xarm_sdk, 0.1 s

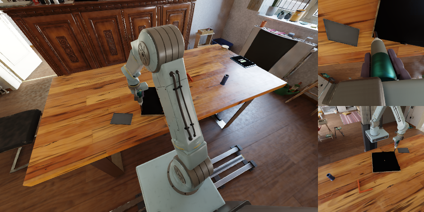R 541 88 180, 1 0 -100, 6 -100 0, 35. Base. Camera 10 155 710, 59 -25 -77, -39 -92 0
arm.set_servo_cartesian([540.5, 87.8, 180.0, -179.9, -0.7, 3.5])
arm.set_gripper_position(417)
base.move(0.0, 0.0, 0.0)

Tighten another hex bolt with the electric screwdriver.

arm.set_servo_cartesian([540.8, 88.0, 176.6, -180.1, -0.7, 3.5])
arm.set_gripper_position(307)
